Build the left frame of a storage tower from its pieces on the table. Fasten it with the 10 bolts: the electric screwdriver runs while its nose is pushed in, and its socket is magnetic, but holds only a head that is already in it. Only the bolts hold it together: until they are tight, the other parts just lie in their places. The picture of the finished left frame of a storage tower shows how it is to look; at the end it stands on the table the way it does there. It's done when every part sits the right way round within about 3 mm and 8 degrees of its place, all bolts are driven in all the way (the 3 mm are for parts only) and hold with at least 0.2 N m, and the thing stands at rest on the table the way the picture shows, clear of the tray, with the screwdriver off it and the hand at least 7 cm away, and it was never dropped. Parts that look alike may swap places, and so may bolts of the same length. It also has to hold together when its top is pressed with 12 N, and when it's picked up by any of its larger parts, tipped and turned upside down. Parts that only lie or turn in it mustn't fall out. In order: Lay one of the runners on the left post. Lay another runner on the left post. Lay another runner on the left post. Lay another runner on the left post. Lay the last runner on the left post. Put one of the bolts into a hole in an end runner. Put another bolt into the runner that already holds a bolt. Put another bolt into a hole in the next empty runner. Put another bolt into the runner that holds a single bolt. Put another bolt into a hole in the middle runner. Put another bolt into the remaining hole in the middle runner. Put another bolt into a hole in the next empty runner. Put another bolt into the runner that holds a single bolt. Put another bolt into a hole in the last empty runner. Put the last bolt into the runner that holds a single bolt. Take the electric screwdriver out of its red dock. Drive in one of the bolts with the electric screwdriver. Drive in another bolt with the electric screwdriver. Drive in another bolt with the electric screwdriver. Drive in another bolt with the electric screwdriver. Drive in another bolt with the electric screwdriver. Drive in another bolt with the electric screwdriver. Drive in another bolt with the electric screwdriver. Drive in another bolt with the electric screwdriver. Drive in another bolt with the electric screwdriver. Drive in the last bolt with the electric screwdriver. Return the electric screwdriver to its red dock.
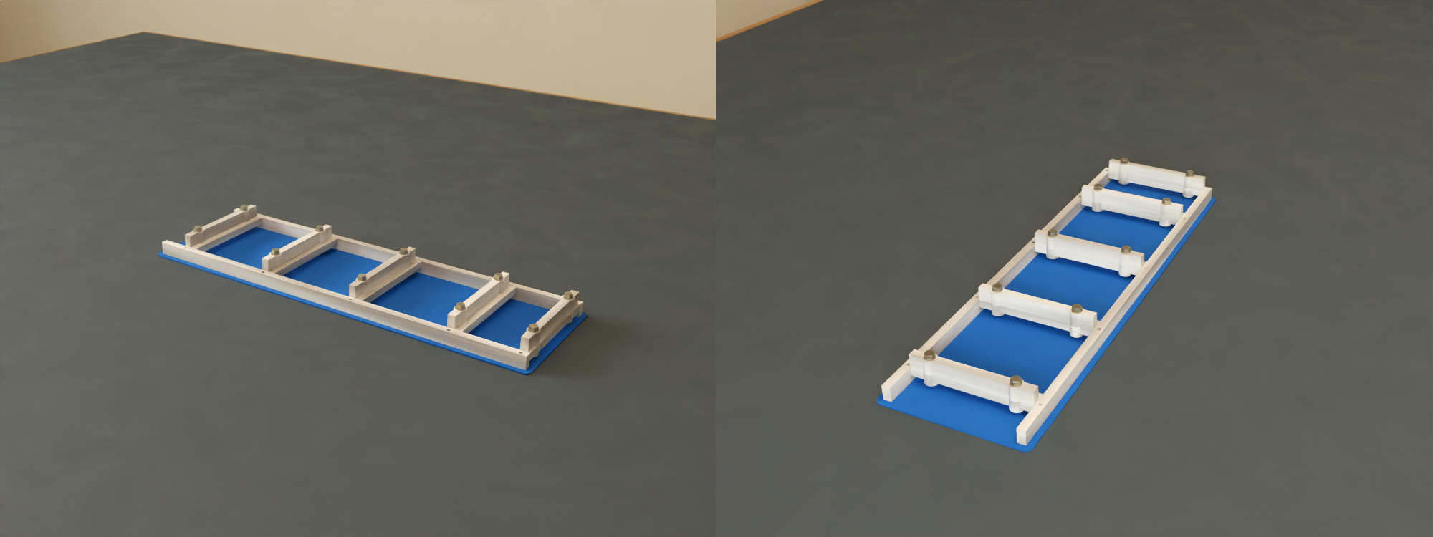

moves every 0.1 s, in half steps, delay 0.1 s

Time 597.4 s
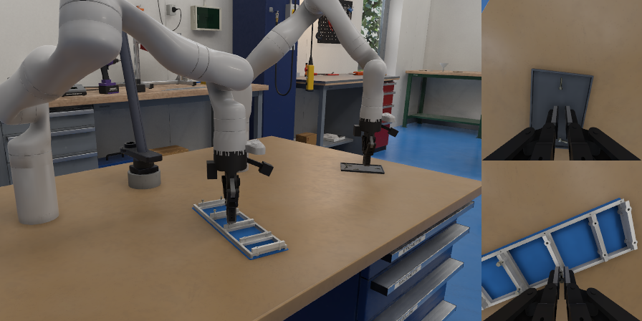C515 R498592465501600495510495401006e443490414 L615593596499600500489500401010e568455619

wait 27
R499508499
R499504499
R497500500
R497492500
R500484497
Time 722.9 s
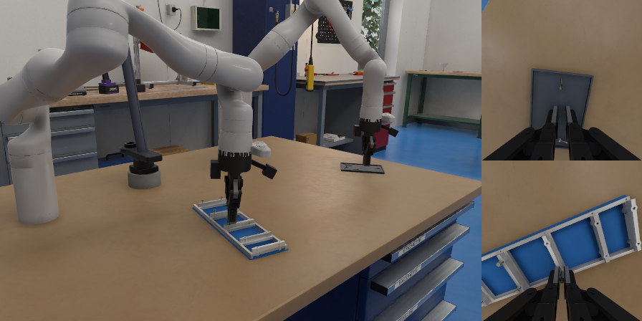C515 R498592465495600497510498401006e445492415 L615593596499600500489500401010e568455619

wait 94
R500504500
R500500500
R500492500
R501486499
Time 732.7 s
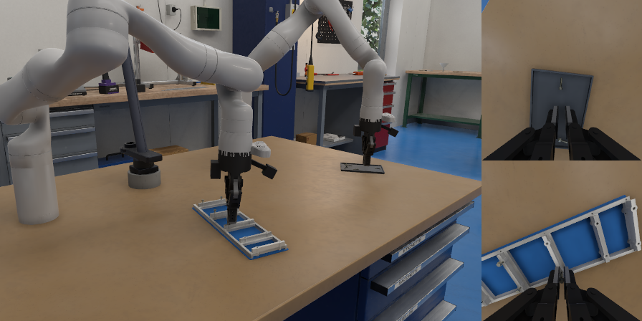C515 R498592465495600497510498401006e445492415 L615593596499600500489500401010e568455619

R505484494501500496500
R507492487503500494500
R509496484504500493500
R508500486504500493500
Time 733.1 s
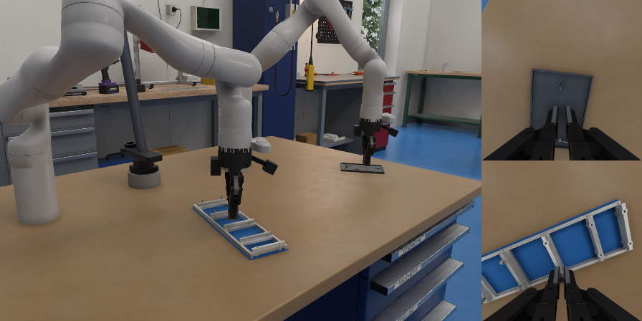C515 R499590463497600498510498401006e443491414 L615593596499600500489500401010e568455619

hold
hold
hold
hold
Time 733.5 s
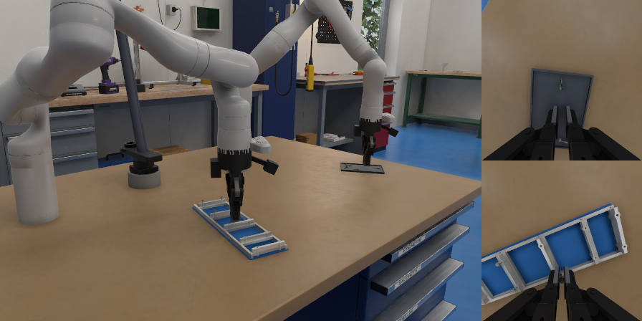C515 R500590462500600500510500401006e441491411 L615593596499600500489500401010e568455619

hold
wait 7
Re498478511
Re496452524
Re497442533
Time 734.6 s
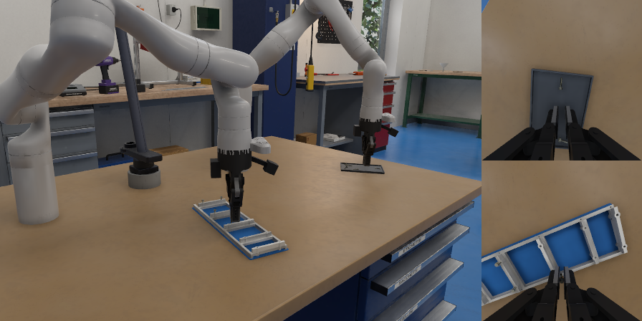C515 R500590462500600499510499401006e441489412 L615593596499600500489500401010e568455619

Re495444534
Re497448535
Re497452538
Re498454540
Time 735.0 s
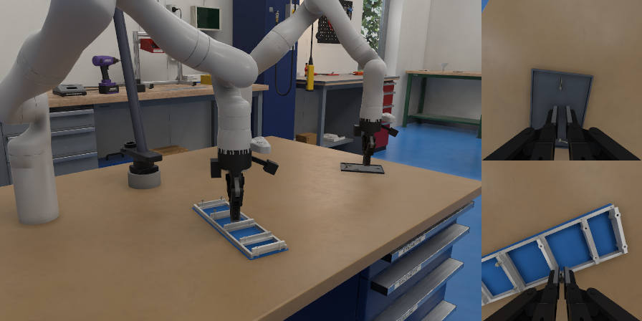C515 R500590462500600499510499401006e440478420 L615593596499600500489499401010e568455619

Re500456541
Re500460541
Re500464541
Re501466542
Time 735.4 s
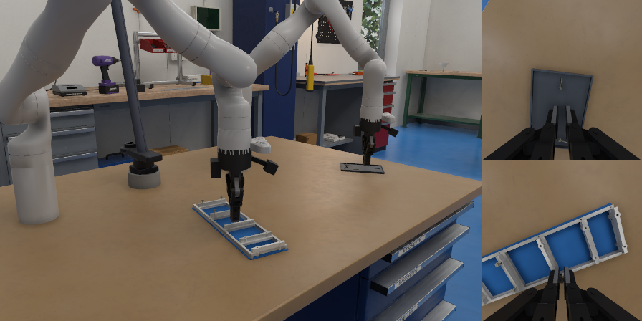C515 R500590462500600499510499401006e440468428 L615593596499600500489499401010e568455619

Re503468544
Re503472544
Re503474544
Re504476542
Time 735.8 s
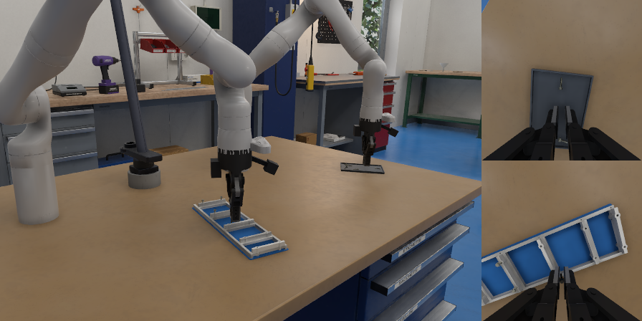C515 R500590462500600500510500401006e441462438 L615593596499600500489499401010e568455619

Re504478542
Re504480542
Re505484541
hold
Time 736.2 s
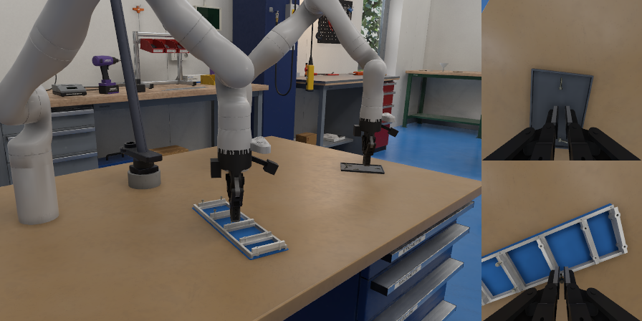C515 R500590462500600500510500401006e441457447 L615593596499600500489499401010e568455619

hold
hold
R501500499
hold
R500500500
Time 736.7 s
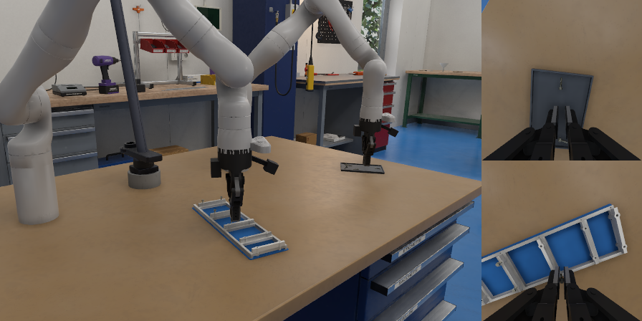C515 R500589462500600500510500401006e442456450 L615593596499600500489500401010e568455619

hold
hold
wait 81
R497502503498500496500
R495504509497500492500
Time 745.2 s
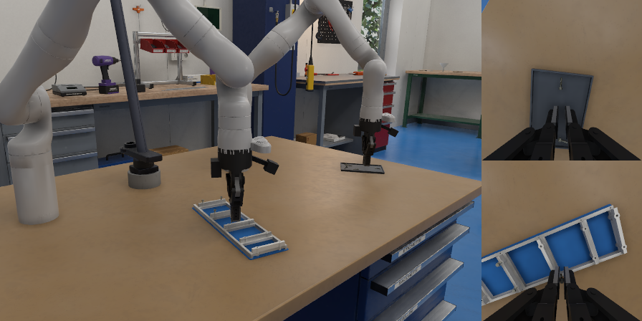C515 R500589462500600500510500401006e442456450 L615593596499600500489500401010e568455619

R492506514495500487500
R491506516495500487500e488482516
R490506513497500492500
R496506507e496498496
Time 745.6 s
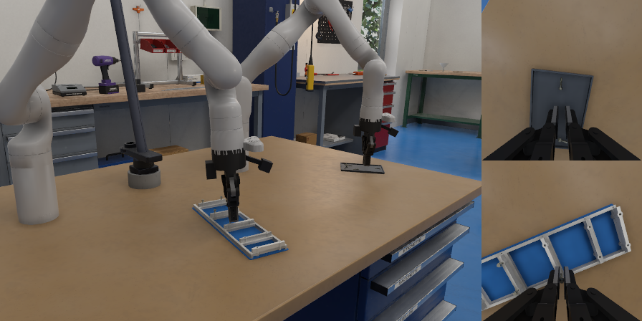C515 R499591464506600497510496401006e440453453 L615593596499600500489499401010e568455619

R500504503500500497500
R499508499e501508484
hold
R500506500
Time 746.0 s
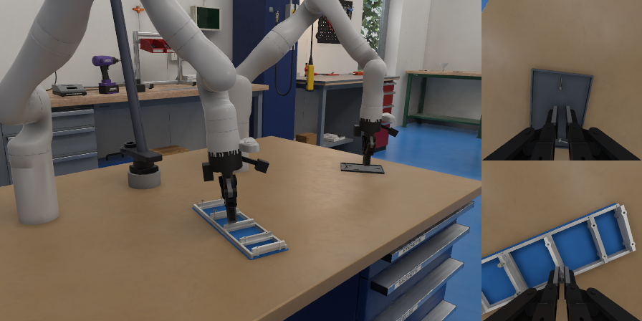C515 R498592465510599496510495401006e439453452 L615593596499600500489500401010e568455619

hold
hold
hold
hold
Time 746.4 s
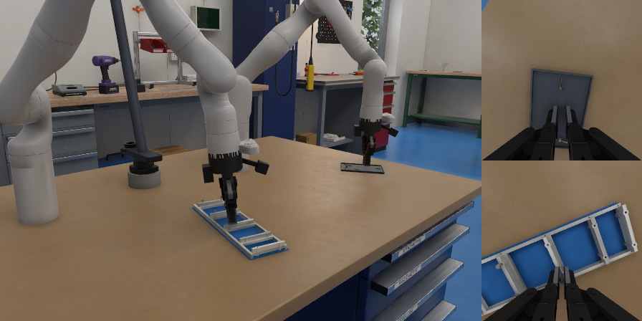C515 R498593465510599496510495401006e440453451 L615593596499600500489500401010e568455619

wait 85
R500500500500500500514
R500500500500500500505
hold
hold
hold
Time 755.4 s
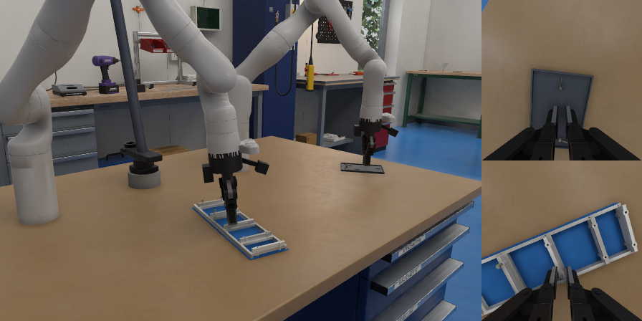C515 R498593465510599496510495401010e440453451 L615593596499600500489500401010e568455619

hold
hold
hold
hold
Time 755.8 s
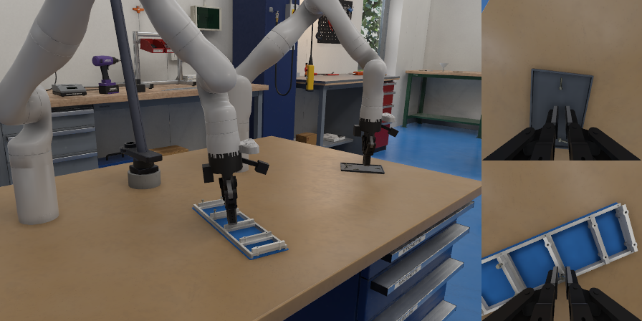C515 R498593465510599496510495401011e440453451 L615593596499600500489500401010e568455619

hold
hold
hold
hold
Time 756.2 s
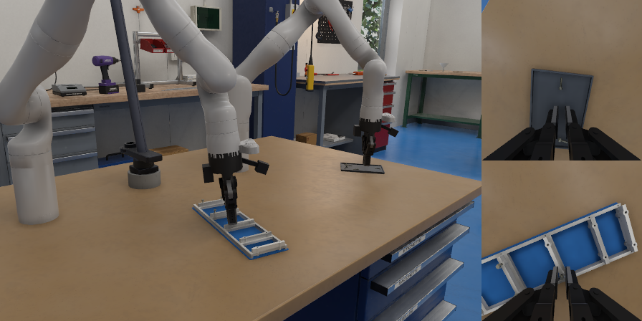C515 R498593465510599496510495401011e440453451 L615593596499600500489500401010e568455619

hold
hold
hold
hold
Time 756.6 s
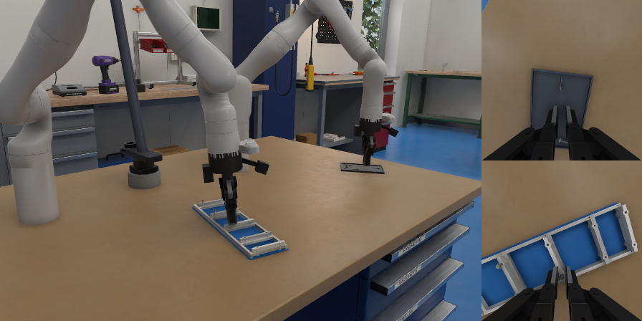C515 R498593465510599496510495401011e440453451 L615593596499600500489500401010e568455619

hold
hold
hold
hold
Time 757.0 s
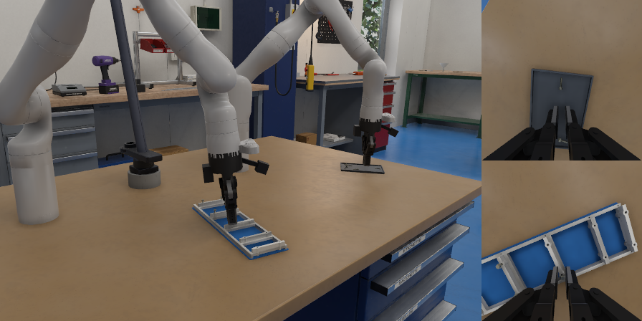C515 R498593465510599496510495401011e440453451 L615593596499600500489500401010e568455619

hold
hold
hold
hold
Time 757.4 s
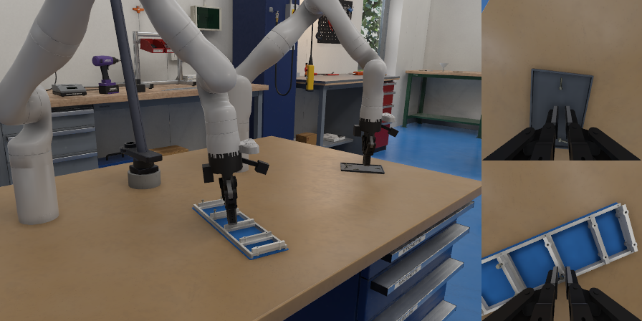C515 R498593465510599496510495401011e440453451 L615593596499600500489500401010e568455619

hold
hold
hold
hold
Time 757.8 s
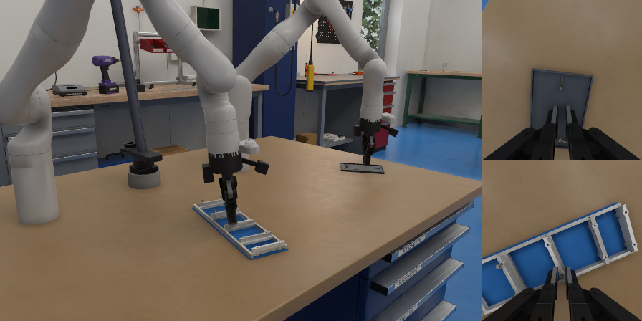C515 R498593465510599496510495401011e440453451 L615593596499600500489500401010e568455619

hold
hold
hold
hold
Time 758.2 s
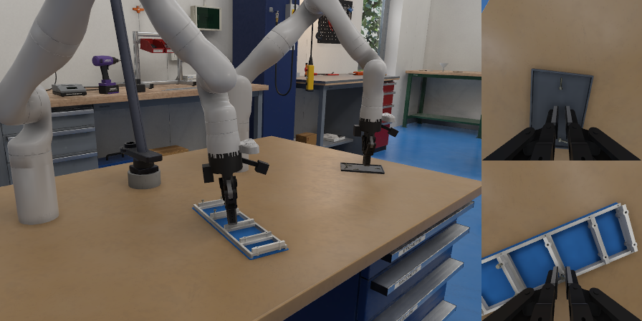C515 R498593465510599496510495401011e440453451 L615593596499600500489500401010e568455619

hold
hold
hold
hold
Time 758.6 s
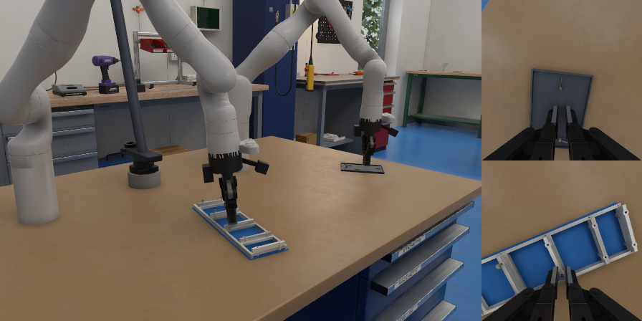C515 R498593465510599496510495401011e440453451 L615593596499600500489500401010e568455619

hold
hold
hold
hold
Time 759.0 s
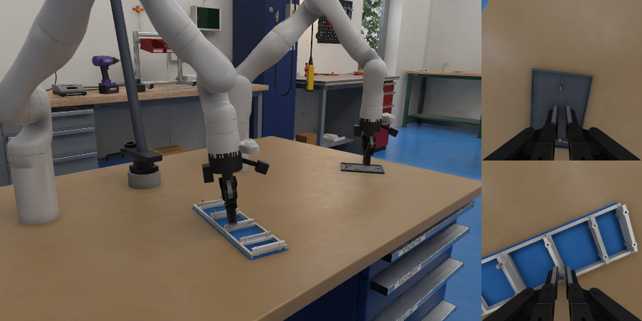C515 R498593465510599496510495401011e440453451 L615593596499600500489500401010e568455619

hold
hold
hold
hold
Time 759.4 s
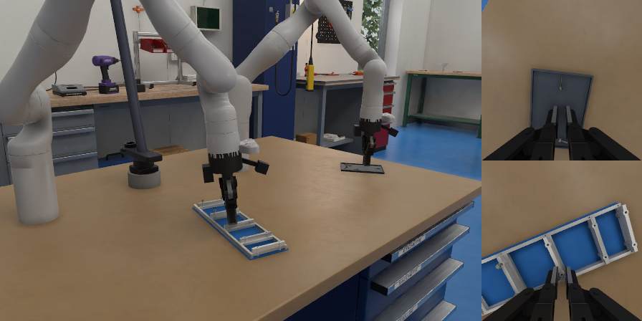C515 R498593465510599496510495401011e440453451 L615593596499600500489500401010e568455619

hold
hold
hold
hold
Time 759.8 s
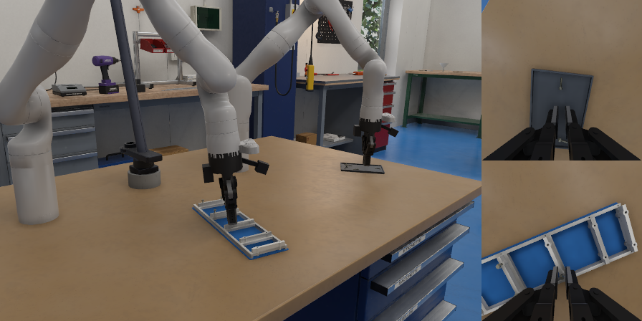C515 R498593465510599496510495401011e440453451 L615593596499600500489500401010e568455619

hold
hold
hold
hold
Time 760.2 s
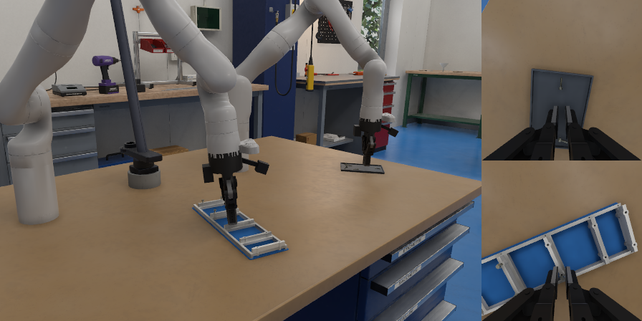C515 R498593465510599496510495401011e440453451 L615593596499600500489500401010e568455619

hold
hold
hold
hold
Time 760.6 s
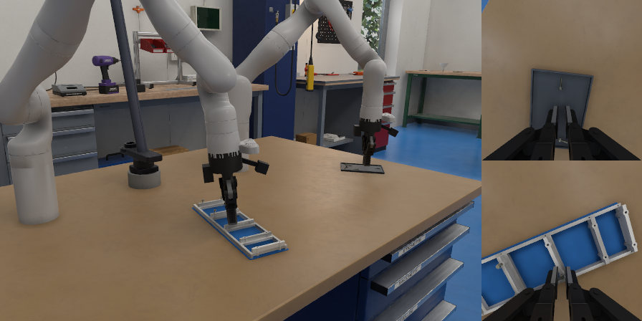C515 R498593465510599496510495401011e440453451 L615593596499600500489500401010e568455619

hold
hold
hold
hold
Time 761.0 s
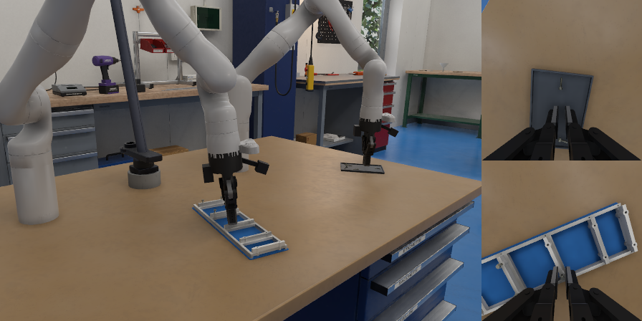C515 R498593465510599496510495401011e440453451 L615593596499600500489500401010e568455619

hold
hold
hold
hold
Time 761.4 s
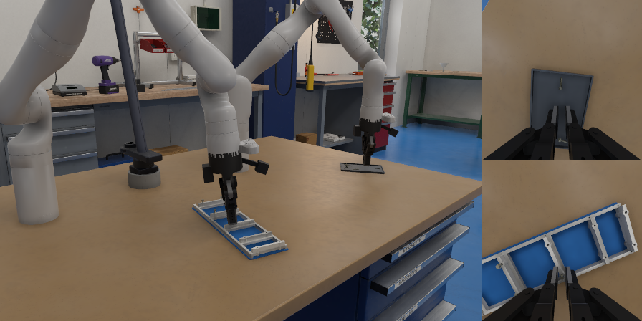C515 R498593465510599496510495401011e440453451 L615593596499600500489500401010e568455619

hold
hold
hold
hold
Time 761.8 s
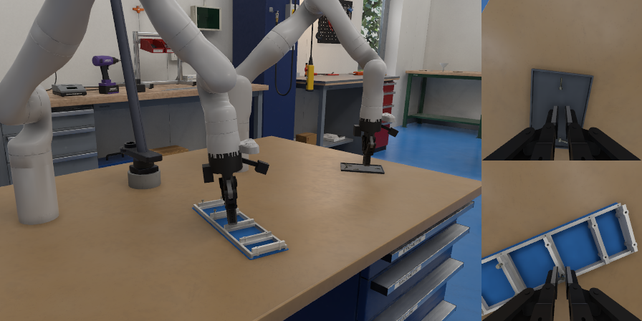C515 R498593465510599496510495401011e440453451 L615593596499600500489500401010e568455619

hold
hold
hold
hold
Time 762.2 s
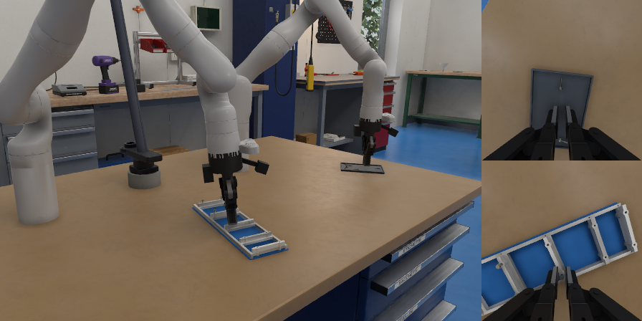C515 R498593465510599496510495401011e440453451 L615593596499600500489500401010e568455619

hold
hold
hold
hold
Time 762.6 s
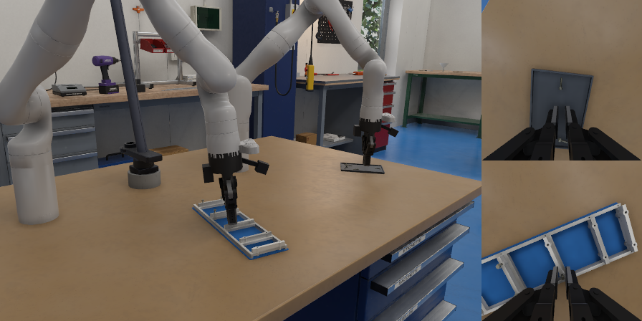C515 R498593465510599496510495401011e440453451 L615593596499600500489500401010e568455619

hold
hold
hold
hold
